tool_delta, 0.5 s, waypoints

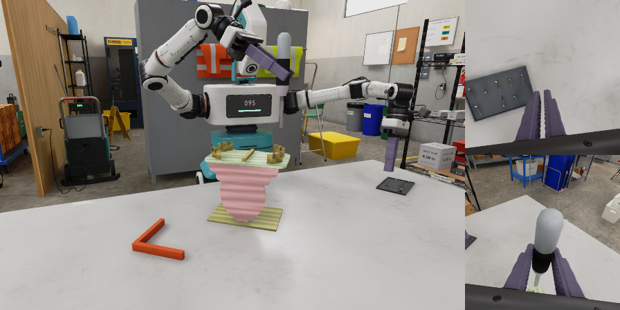R 129 4 740, 73 56 -39, -48 1 -88, 32. L 541 319 965, -10 98 -17, -73 -19 -66, 7. Base. Camera 409, 0 27 96, 100 0 0

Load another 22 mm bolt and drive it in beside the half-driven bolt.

R501500499500500500468 L508462544506496488501 B500500500
